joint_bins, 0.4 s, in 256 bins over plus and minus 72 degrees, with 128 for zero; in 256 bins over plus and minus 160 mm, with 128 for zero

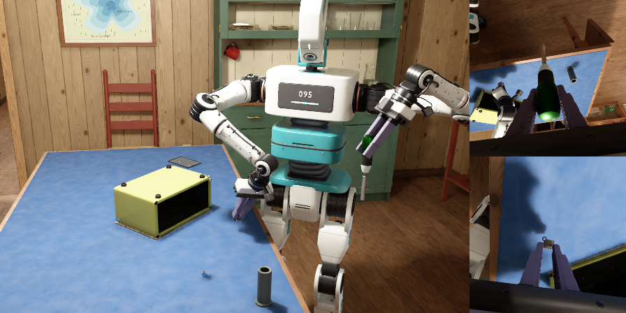R joints 88 16 -121 96 92 -87 -140, 352 -173 63, -21 -45 -87, 66 -72 21, 18. L joints 93 74 -67 112 112 -83 -18, 446 253 391, 29 -47 -83, 86 51 1, 38. Torso joints 402. Base. Camera 1829 372 829, -88 -34 -33, -36 93 1

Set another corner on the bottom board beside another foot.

138 142 127 127 133 129 160 24 127 126 132 126 128 125 129 1 120 128 128 128
